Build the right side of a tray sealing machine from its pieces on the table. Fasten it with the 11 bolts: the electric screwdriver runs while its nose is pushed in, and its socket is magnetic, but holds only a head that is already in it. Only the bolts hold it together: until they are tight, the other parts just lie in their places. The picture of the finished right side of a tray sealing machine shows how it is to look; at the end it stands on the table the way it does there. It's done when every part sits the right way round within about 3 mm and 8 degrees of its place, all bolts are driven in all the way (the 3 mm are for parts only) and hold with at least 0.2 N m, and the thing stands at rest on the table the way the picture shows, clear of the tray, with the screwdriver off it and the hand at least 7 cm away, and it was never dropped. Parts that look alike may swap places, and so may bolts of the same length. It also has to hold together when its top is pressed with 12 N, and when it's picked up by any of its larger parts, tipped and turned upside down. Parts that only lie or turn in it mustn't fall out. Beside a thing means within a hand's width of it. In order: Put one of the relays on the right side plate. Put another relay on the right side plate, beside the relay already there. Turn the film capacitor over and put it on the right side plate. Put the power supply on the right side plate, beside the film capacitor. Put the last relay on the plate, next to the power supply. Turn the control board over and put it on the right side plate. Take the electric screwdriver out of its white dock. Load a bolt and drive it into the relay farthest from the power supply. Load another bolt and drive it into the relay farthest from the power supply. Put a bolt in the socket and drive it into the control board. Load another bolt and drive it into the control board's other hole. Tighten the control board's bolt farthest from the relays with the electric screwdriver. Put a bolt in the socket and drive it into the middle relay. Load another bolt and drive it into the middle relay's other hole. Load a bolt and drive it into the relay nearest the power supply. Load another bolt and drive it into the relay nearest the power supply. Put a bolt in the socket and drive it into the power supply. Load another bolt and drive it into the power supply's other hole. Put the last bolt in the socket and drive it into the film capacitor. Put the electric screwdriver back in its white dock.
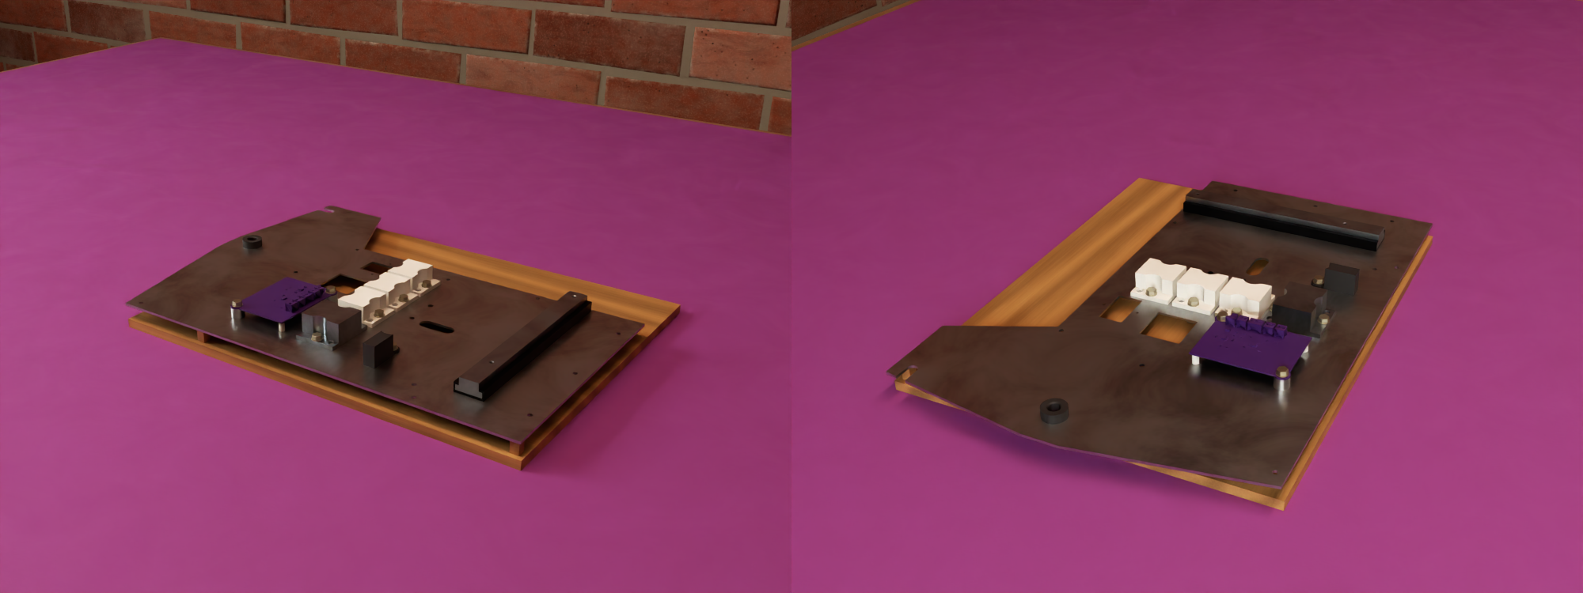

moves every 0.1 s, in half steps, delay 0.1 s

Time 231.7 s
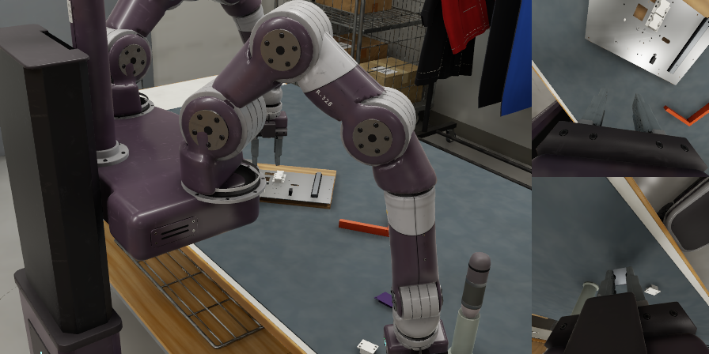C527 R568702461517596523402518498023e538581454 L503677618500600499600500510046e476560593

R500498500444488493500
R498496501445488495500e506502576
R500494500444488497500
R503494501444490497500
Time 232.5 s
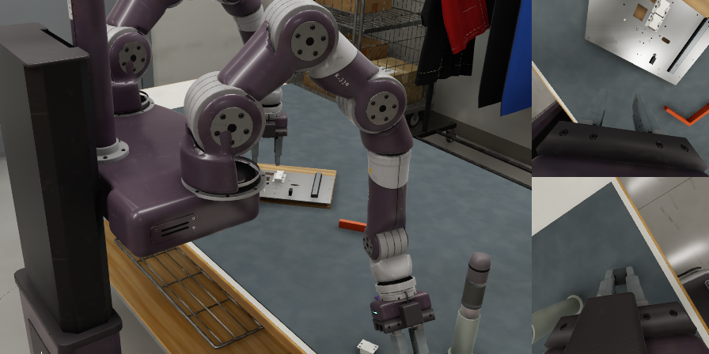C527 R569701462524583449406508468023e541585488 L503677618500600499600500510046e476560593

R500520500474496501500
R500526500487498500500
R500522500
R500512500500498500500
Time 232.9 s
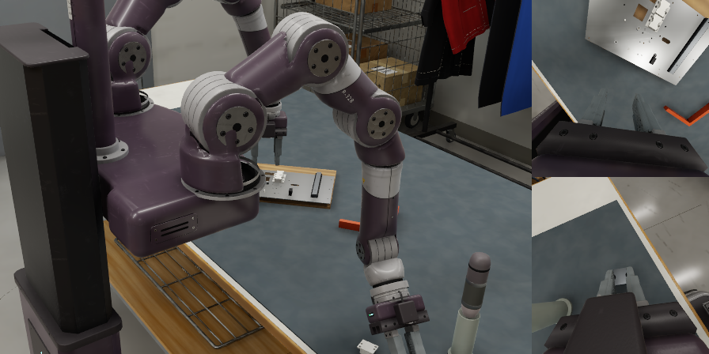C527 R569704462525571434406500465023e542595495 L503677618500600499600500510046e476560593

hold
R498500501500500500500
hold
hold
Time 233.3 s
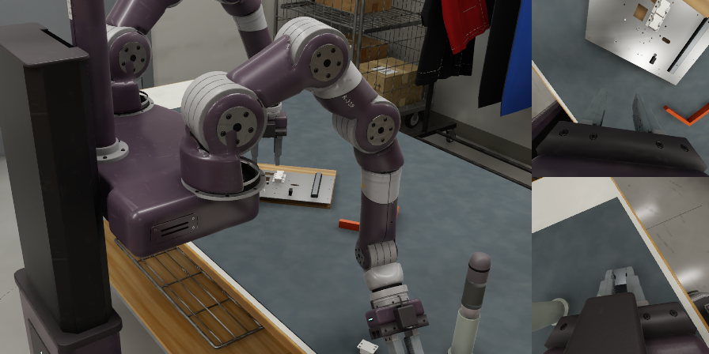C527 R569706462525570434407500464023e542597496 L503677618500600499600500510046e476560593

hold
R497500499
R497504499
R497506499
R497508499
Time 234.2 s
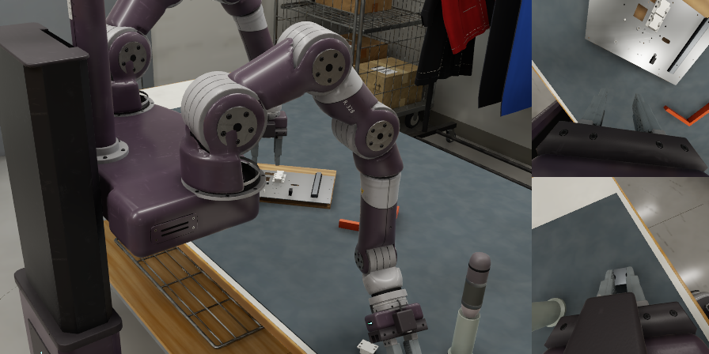C527 R569708462525570434407500464023e542600496 L503677618500600499600500510046e476560593

R497498499
hold
hold
hold
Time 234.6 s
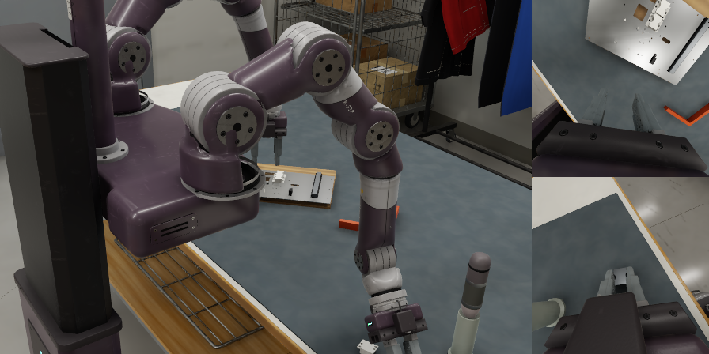C527 R569708462526571434407500464023e542600496 L503677618500600499600500510046e476560593

hold
hold
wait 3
R499498498500500500514
R497498499500500500513
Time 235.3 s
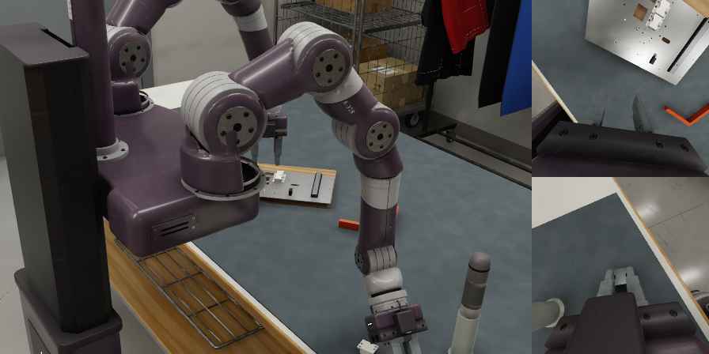C527 R569709462525571434407500464027e542600496 L503677618500600499600500510046e476560593

hold
hold
R498494501
R495478509
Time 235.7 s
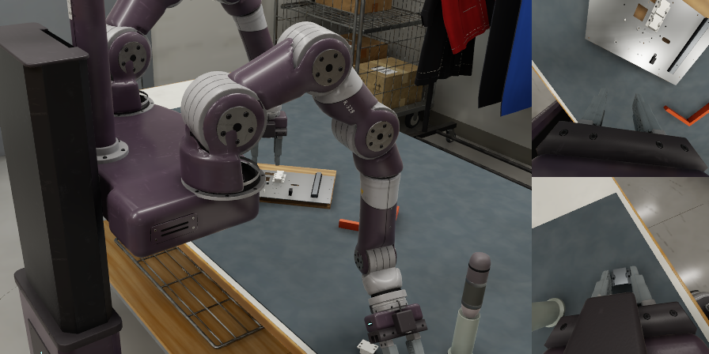C527 R568708462525571434407500464036e542599496 L503677618500600499600500510046e476560593

R493460514
R495442513
R496438506508500503506
R497458495527500510500
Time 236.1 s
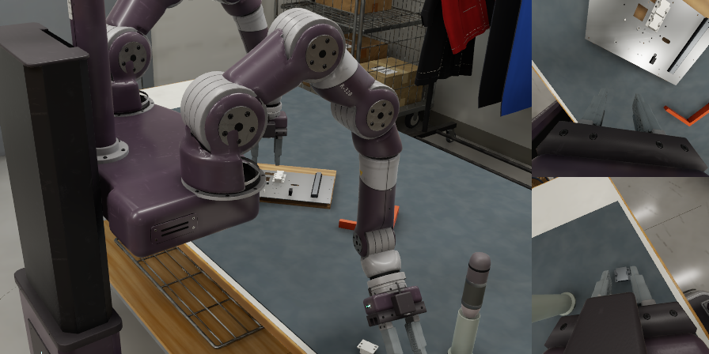C527 R567697465525573436407500464042e541587497 L503677619500600499600500510046e476560593

R498482486545502517506
R496498482554502521500
R495504480557500522506
R497502484556500521500
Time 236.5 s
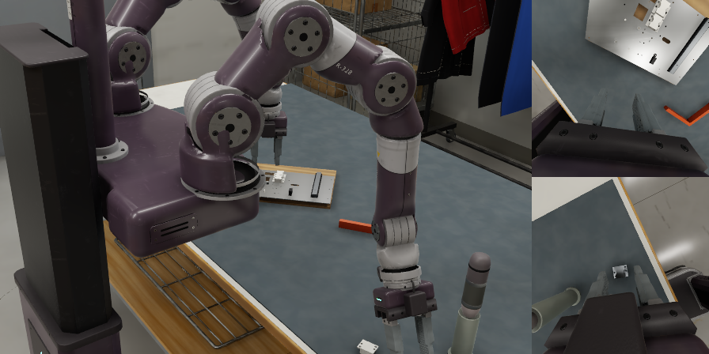C527 R567696462515591462407500464054e544576485 L503677618500600499600500510046e476560593

R496504486552502518503
R496514486542502516500
R497524488529500511500
R496528491516500506500
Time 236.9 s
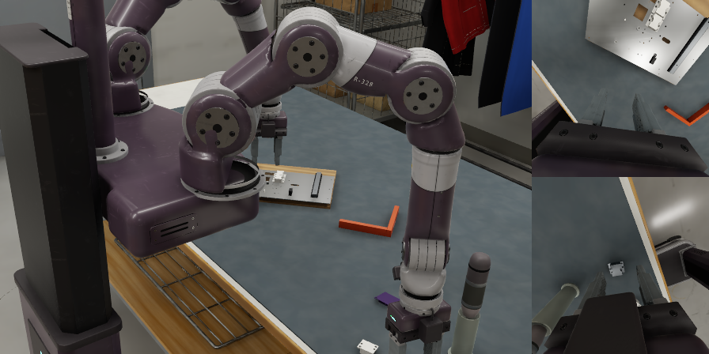C527 R566698459502600495407500464057e553571465 L503677618500600499600500510046e476560593

R497522493
R497510497
hold
hold
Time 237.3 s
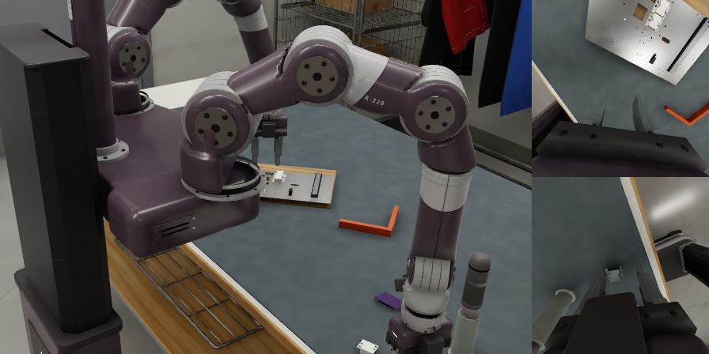C527 R566703458500600500407500464057e557576460 L503677618500600499600500510046e476560593

hold
hold
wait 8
R498498501500500500493
R503504505
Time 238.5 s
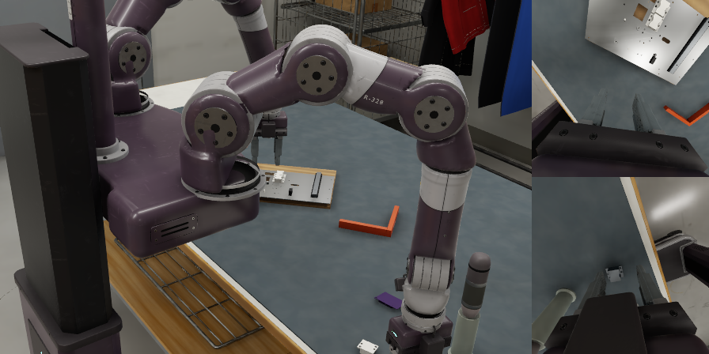C527 R566703458500600500407500464057e557576460 L503677618500600499600500510046e476560593

R507512515500500500493
R509518520
R509520520502498499493
R507520515
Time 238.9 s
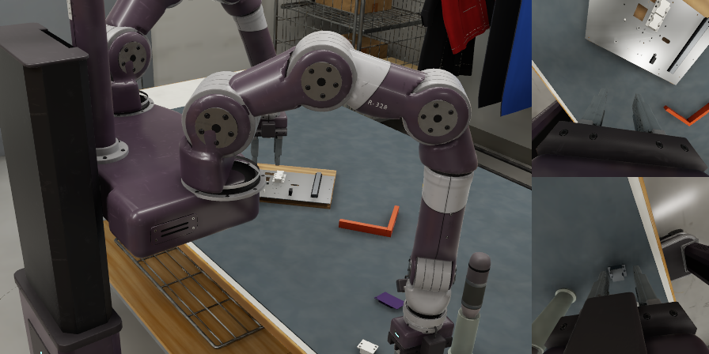C527 R568705461500600499407499464045e559578462 L503677618500600499600500510046e476560593

R502518508499500498493
R499516503
R500512500
R498508501
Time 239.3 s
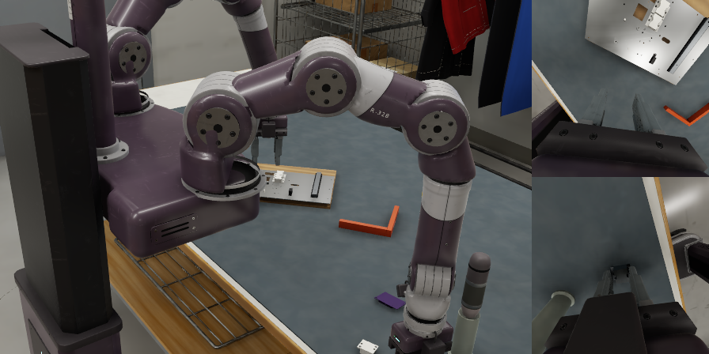C527 R569710463500600499407500464031e559583464 L503677618500600499600500510046e476560593

hold
hold
R499498498500500500493
hold
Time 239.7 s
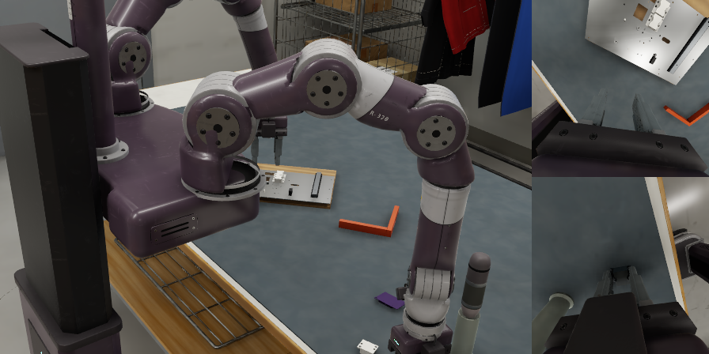C527 R569711463500600500407500464031e559584464 L503677618500600499600500510046e476560593

R498498501500500500493
hold
hold
hold
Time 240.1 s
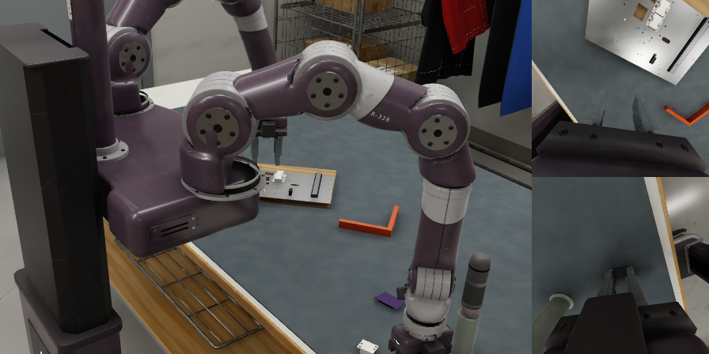C527 R569711463500600499407500464023e560584464 L503677618500600499600500510046e476560593

R498500501502500499493
R498500501502500499504
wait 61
R498498501
R498484501 L487498510500496500500
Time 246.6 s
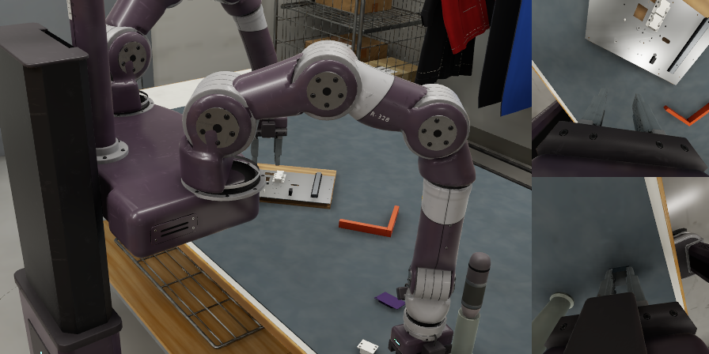C527 R569711463500600500407500464023e560584464 L503677618500600499600500510046e476560593

R498466501 L472498521500490500500
R495442504500502500500 L459500534500486500500
R491426515498508501500 L451502542500484500500
R486444546498528501500 L460500538500486500500
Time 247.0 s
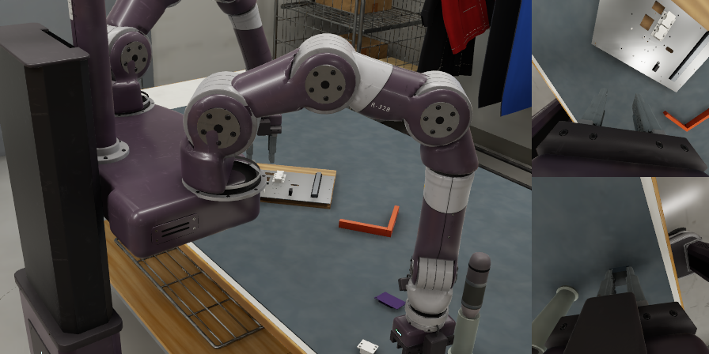C527 R569704463500600500407501464023e559577464 L498677623500600499599500516046e473560596

R480476582500548500500 L472498526500490500500
R478494600500556500500 L484498514500494500500
R479496602502554499500
R479496598505530497500
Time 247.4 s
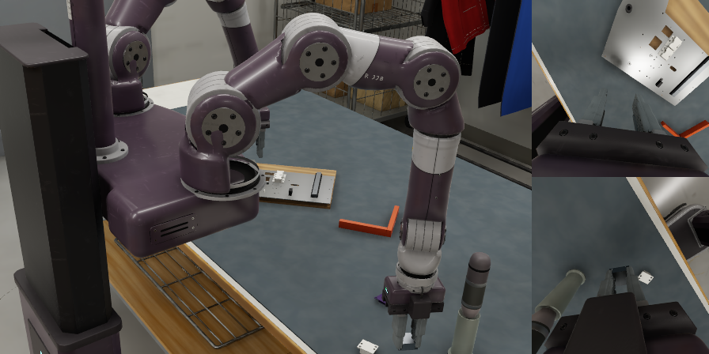C527 R565697482500600499400500499023e555570483 L492677629500600499597500525046e469560600

R478496591506498495500
R482496572506472495500
R488498550506456493500
R494500536504452494500e466508513
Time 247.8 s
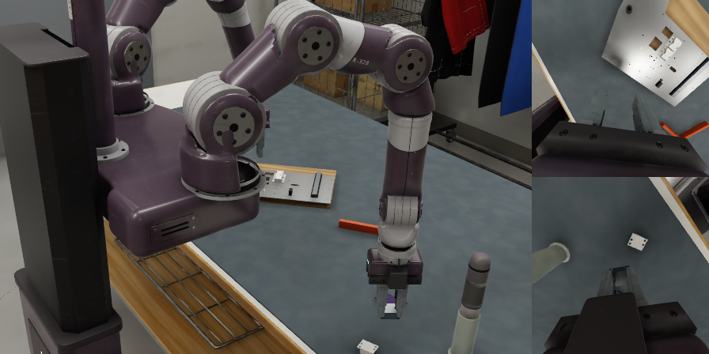C527 R562696498503600502400503497023e550570493 L492677629500600499597500524046e469560600

R497498532503452492500
R497496532503448492500 L499498498
R497498532503448492500
R497500532500450491500
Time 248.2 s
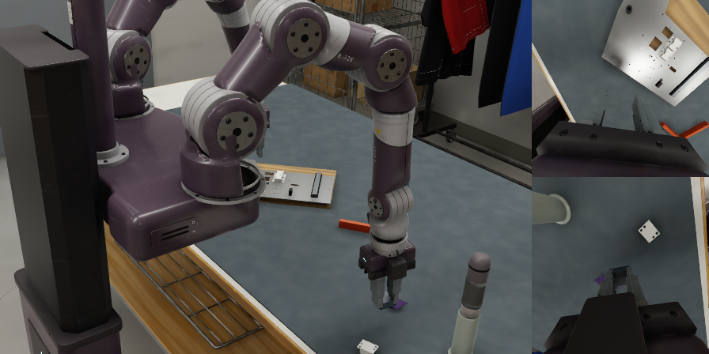C527 R562696506508600506408509462023e543571496 L492677629500600499597500524046e469560600

R499498531500450491500
R496498530500452491500
R497498532501452488500
R497498532499452489500
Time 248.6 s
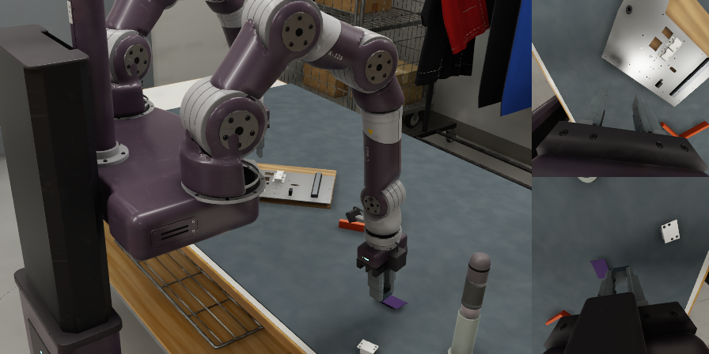C527 R561696513511599510430515430023e537573498 L492677629500600499597500524046e469560600

R496496530499452489500
R496496530499452487500
R496498530499452487500
R499496531497452488500
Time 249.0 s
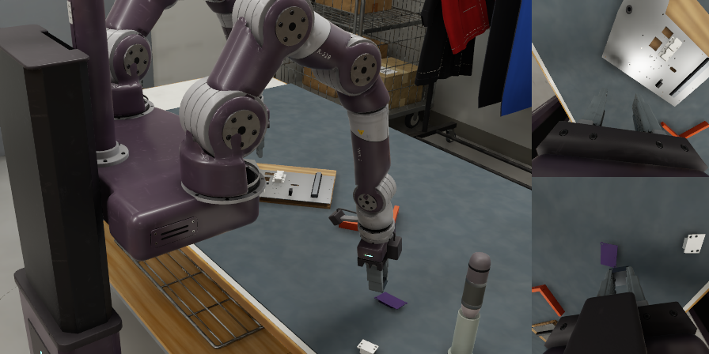C527 R561696520516598513462519410023e531574500 L492677629500600499597500524046e469560600

R497496532497452488500
R496498530496452486500
R496498530496454486500
R494496531496454486500
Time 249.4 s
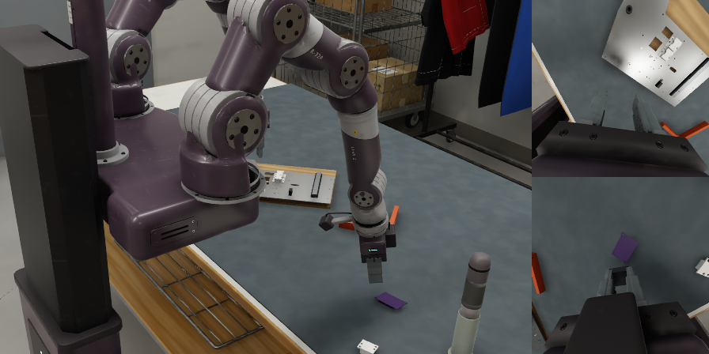C527 R560696528519597517499517402023e527576502 L492677629500600499597500524046e469560600

R494496531495452485500
R497496532495452485500
R496496530495454485500
R495498528492454488500
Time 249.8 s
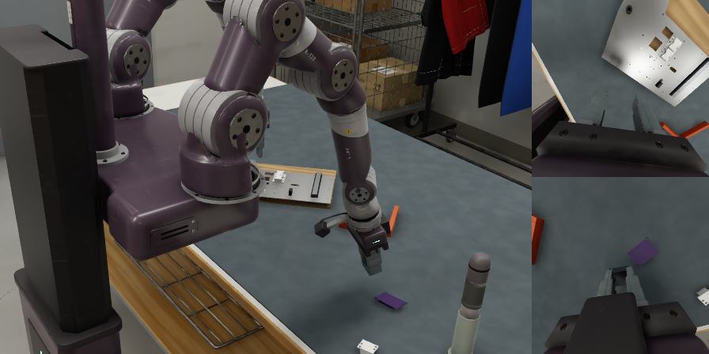C527 R559696536524595521540510409023e522579504 L492677629500600499597500524046e469560600

R496498530489454490500
R495498528488454492500
R493496528488454497500
R495496527486452498500
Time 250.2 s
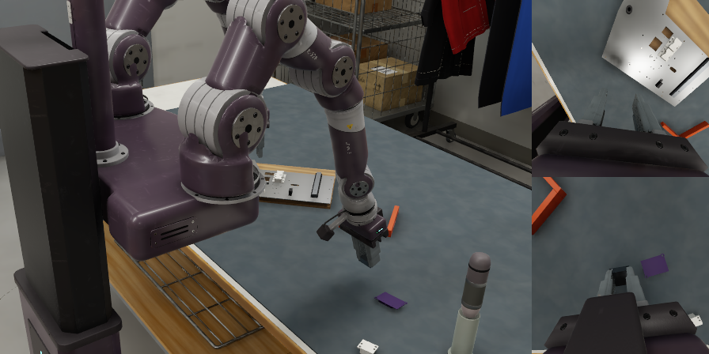C527 R559696542523595522567500425023e524578509 L492677629500600499597500524046e469560600

R495498527486452498500
R495498527487454500500
R495496528487454500500
R495496528488452499500
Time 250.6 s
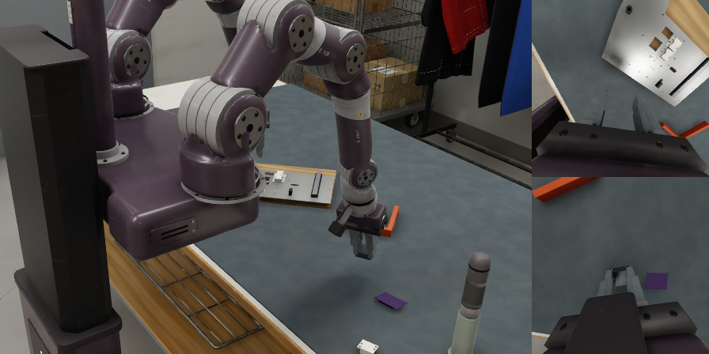C527 R557696549516597518591492459023e532574522 L492677629500600499597500524046e469560600

R495498528488452499500e525492550
R496498530488452499500
R494498531490452498500
R496496530490454498500
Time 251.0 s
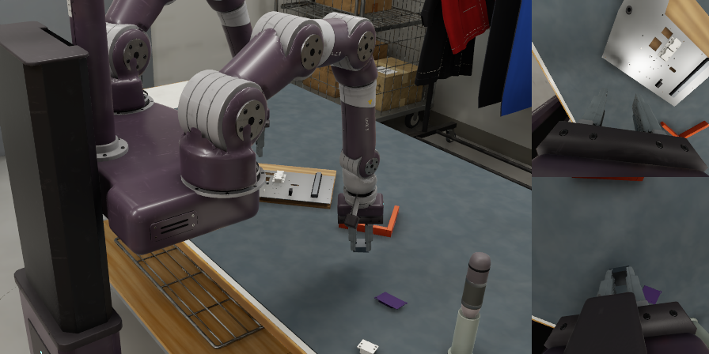C527 R556696554511598514599490491023e535574529 L492677629500600499597500524046e469560600

R496494530490452498500
R495496528491452500500
R496496530492452502500
R494498529492452502500
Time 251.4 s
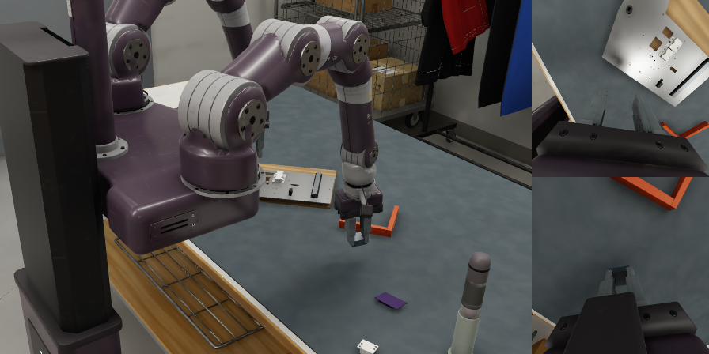C527 R555696561508599509595490528023e533576532 L491677629500600499597500524046e469560600

R494498531492452502500
R495498528493452503500
R495496527493452503500
R495494527495452503500
